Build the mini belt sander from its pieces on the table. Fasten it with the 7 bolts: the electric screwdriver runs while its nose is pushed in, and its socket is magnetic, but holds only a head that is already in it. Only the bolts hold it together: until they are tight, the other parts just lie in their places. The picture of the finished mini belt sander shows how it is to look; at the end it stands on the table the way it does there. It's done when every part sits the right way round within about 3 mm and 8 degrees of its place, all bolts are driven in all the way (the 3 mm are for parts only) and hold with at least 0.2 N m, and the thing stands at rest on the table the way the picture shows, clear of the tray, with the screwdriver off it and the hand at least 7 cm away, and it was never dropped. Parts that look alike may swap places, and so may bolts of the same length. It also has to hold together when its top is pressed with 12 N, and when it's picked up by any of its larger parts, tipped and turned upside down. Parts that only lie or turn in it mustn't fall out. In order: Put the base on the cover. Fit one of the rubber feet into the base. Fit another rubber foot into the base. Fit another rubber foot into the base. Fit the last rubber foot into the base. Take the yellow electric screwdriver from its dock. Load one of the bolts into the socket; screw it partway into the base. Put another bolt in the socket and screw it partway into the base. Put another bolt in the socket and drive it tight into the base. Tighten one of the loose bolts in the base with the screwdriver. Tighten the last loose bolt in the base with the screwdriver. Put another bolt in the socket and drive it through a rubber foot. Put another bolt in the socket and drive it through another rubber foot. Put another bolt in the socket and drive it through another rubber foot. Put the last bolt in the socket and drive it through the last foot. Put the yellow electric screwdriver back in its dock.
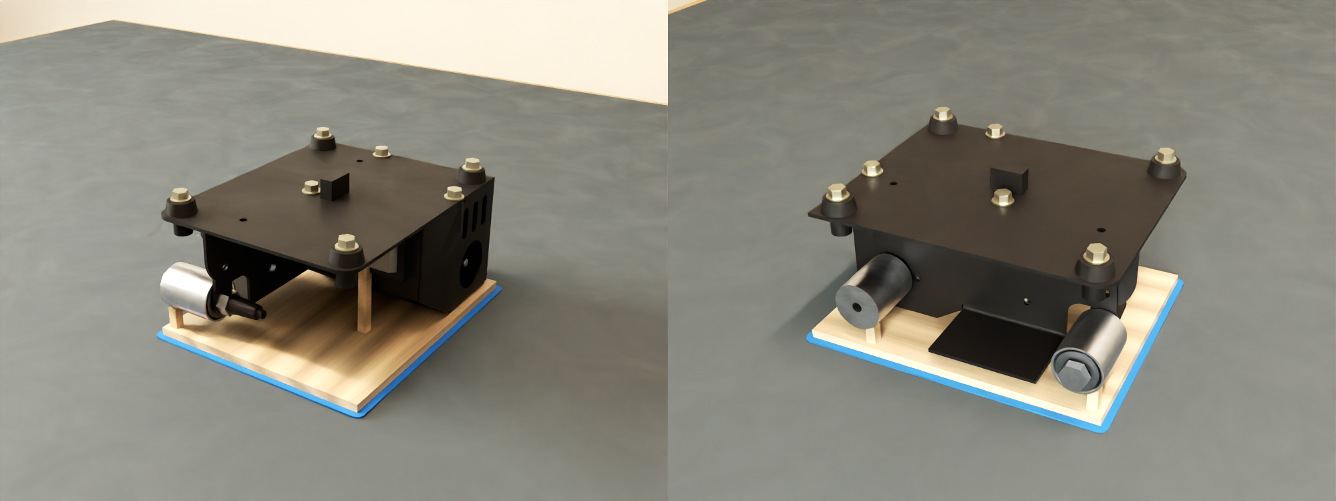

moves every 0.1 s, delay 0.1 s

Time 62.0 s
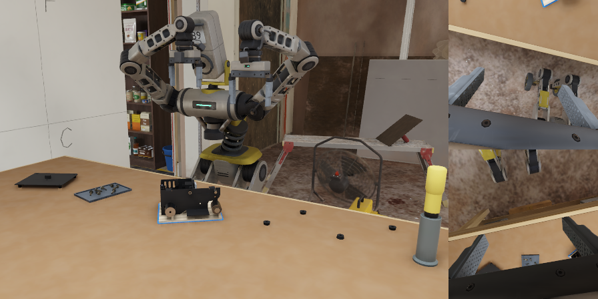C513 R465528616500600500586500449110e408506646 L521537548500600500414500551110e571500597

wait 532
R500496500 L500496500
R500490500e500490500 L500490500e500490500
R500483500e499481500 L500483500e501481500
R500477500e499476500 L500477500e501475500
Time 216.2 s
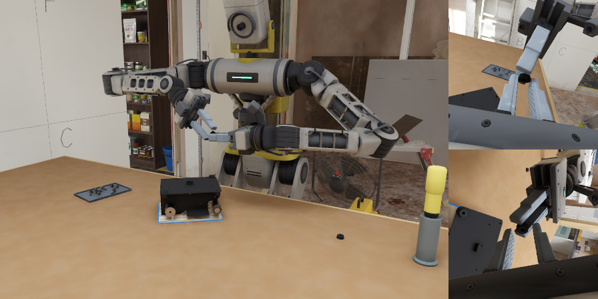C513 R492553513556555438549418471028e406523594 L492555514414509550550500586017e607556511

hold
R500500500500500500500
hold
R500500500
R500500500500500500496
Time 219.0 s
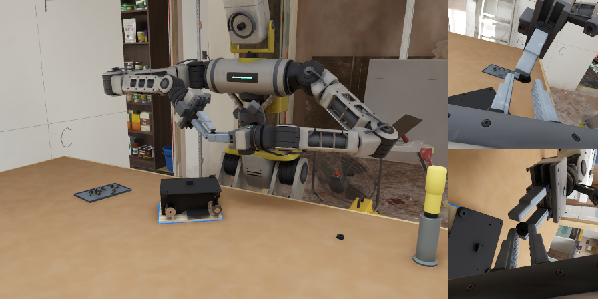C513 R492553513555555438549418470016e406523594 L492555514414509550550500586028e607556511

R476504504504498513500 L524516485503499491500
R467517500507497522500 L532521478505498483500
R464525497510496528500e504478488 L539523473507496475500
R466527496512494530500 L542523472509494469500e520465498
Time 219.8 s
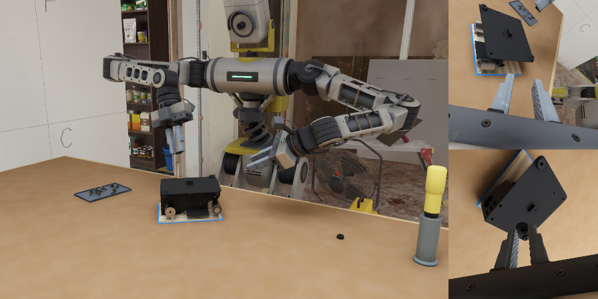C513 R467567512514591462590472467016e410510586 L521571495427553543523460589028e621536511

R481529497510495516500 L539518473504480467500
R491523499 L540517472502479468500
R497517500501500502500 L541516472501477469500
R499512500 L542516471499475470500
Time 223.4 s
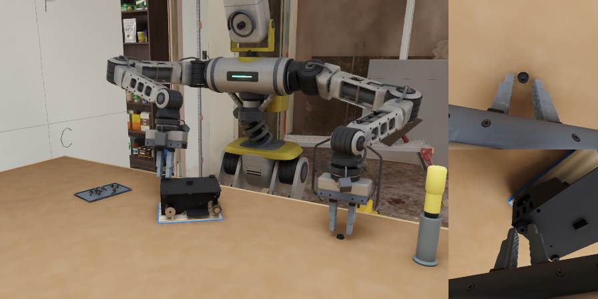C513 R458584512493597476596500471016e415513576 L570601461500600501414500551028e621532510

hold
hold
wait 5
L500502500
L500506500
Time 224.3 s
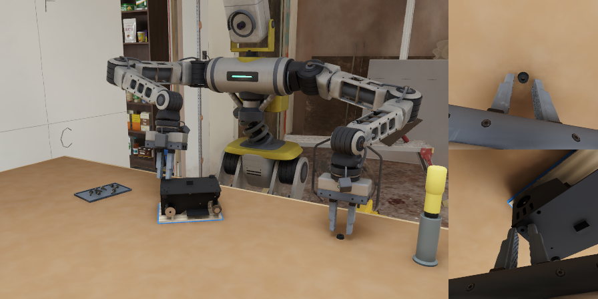C513 R458585512493597476596500471016e415513576 L570601461500600501414500551028e621532510

L500509500499500500500
L500508500
L500505500
hold
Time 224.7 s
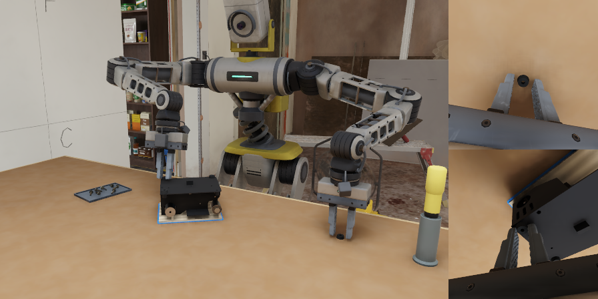C513 R458585512493597476596500471016e415513576 L570604461500600500414500551028e621533510

L500501500
L501501500500499500485
hold
L500500500500500500500
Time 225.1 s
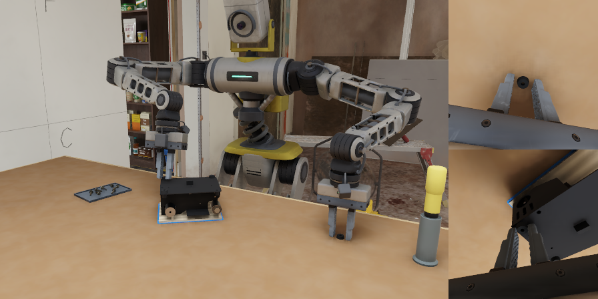C513 R458585512493597476596500471016e415513576 L570605461500600500414500550028e621533510

hold
hold
L500499500500500500495
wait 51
R500500500500500500514
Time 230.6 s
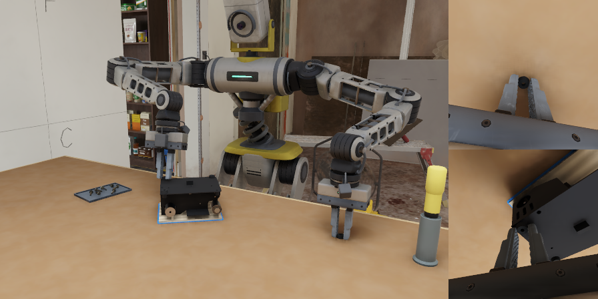C513 R458585512493597476596500471016e415513576 L570605461500600500414500550016e621533510

R500500500500500500512
hold
hold
hold
R500492501 L500494500
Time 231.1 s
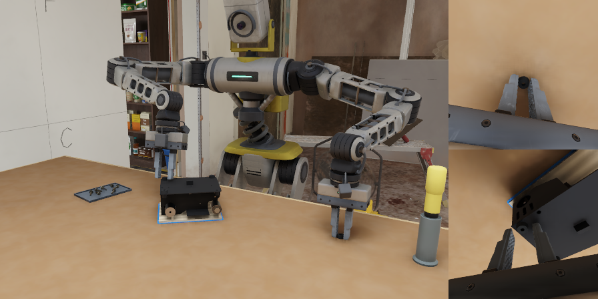C513 R458585512493597476596500471028e415513576 L570605461500600500414500550016e621533510

R498481501 L499486500
R488478508501501500500 L493478502500501500500
R476483518503502499500 L485473506
R466494525504503498500 L473474511501502500500
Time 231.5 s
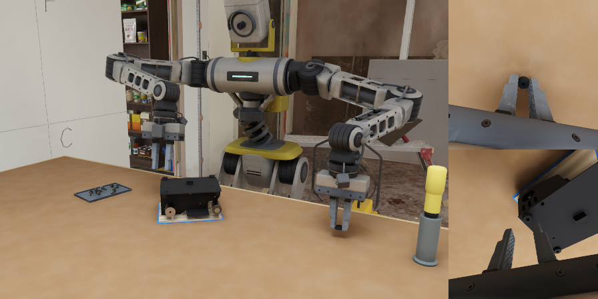C513 R455578514493597478596500470028e413510579 L568598462500600500414500551016e621532510

R462505527505504497500e483500535 L463479515501504500500
R461511528506505497500 L457483516501504501500e481505485
R462512528506506498500 L455486518501504501500
R462512529506506498500 L455487518501505501500
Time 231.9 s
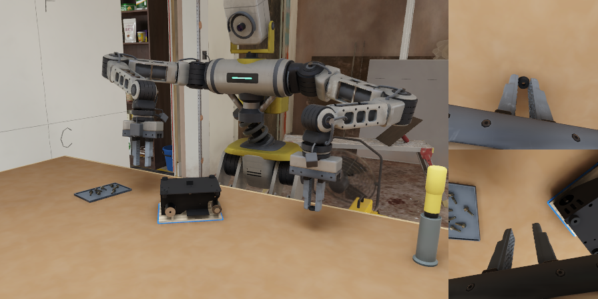C513 R438579526496599485593498464028e406510594 L552589468499600501417499555016e616533505

R462513528507505498500 L455489518501506501500
R462514528506505498500 L454489518500506501500
R462516527506505498500 L453489519500506501500
R467521524505505499500 L454488519501505500500
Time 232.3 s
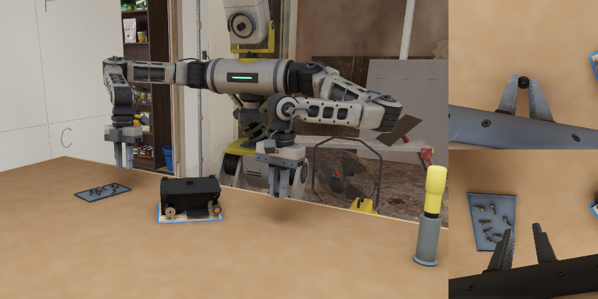C513 R422585539499600494590499457028e402513607 L532584477498600501422498562016e603537499

R474526518504504499500 L454488517501505501500
R484526511 L454489517500505501500
R494522505501501500500 L455490517500504501500e459498492
R499517501 L457494517500504501500
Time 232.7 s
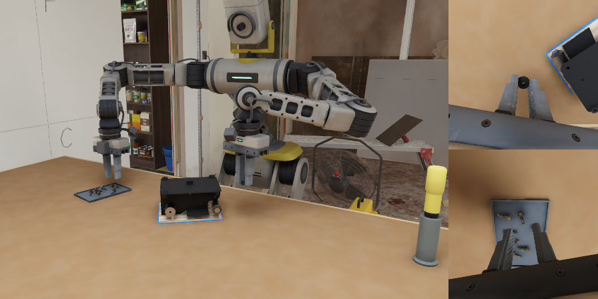C513 R412596546500600499588499453028e401517613 L511579485498600502427497568016e585539493

R500512499 L461500516501503501500
R501507499 L472507511
L486513505500501500500
L495515502
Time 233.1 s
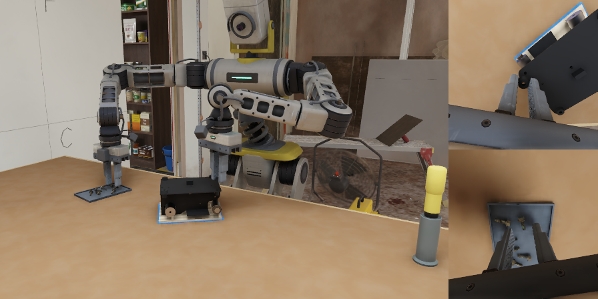C513 R412601546500600500588500452028e402519612 L497580491498600503429496570016e569539492

L499512501
L500507500
hold
hold
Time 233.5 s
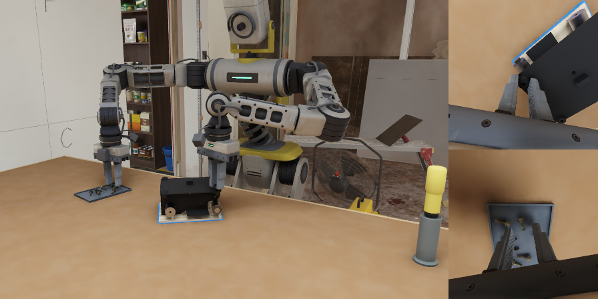C513 R412601546500600500588500452028e402519612 L496584491498600503430496571016e568541493

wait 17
L500502500
L500504500
L500504500
L500503500
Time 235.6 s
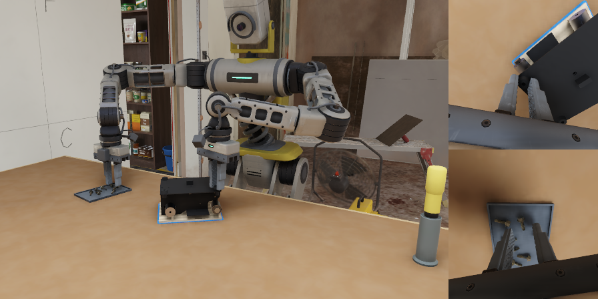C513 R412601546500600500588500452028e402519612 L496585491498600503430496571016e568542493

hold
hold
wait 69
L500500500500500500514
L500500500500500500512
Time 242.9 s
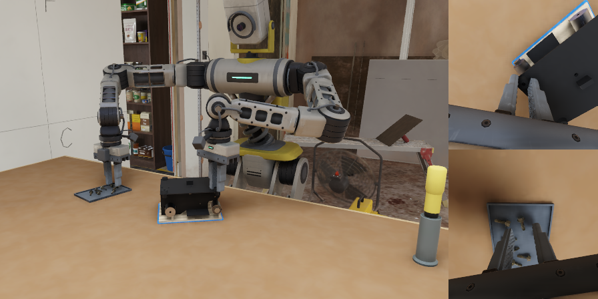C513 R412601546500600500588500452028e402519612 L496585491498600503430496571016e569542493

hold
hold
L501496500500500500528
L501485499
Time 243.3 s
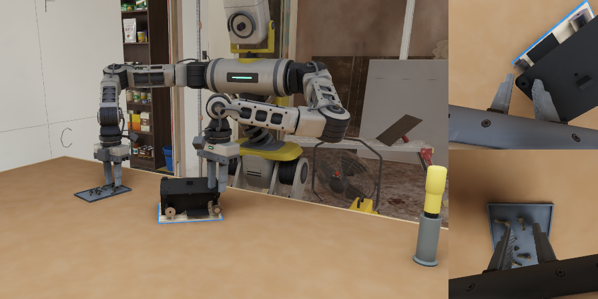C513 R412601546500600500588500452028e402519612 L496585491498600503430496571028e569542493

L506475496
L519471490499502501500
L531473484499503503500
L540478480499503503500
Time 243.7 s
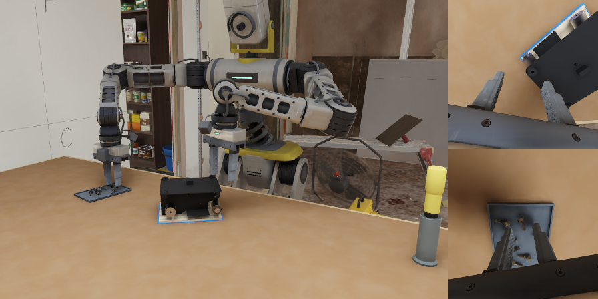C513 R412601546500600500588500452028e402519612 L502575488496600502431496572056e572538492

L543483478498504503500
L544486477498505503500e545488506
Re500497499 L544488477498505503500
L545488477498505503500
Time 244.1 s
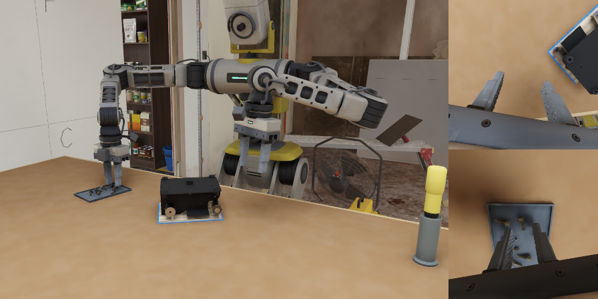C513 R412601546500600500588500452028e402519612 L521567478491600500436494577056e591533493

L545488477498506504500
L544487477497506504500
L544486476497506504500
L544486476497506503500
